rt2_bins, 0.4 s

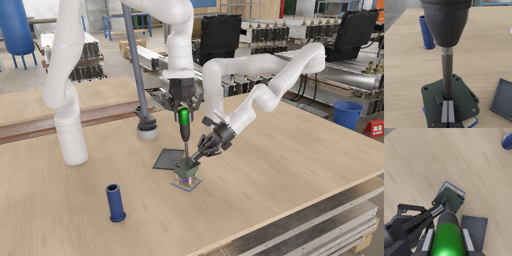R 425 6 257, 2 1 -100, -52 -86 -2, 32. L 429 48 99, -5 -84 -54, -100 7 -1, 0. Camera 1184 -330 605, -82 39 -43, 45 89 -3

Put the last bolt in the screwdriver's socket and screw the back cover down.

0 128 128 128 128 128 128 254 128 128 128 128 128 128 254
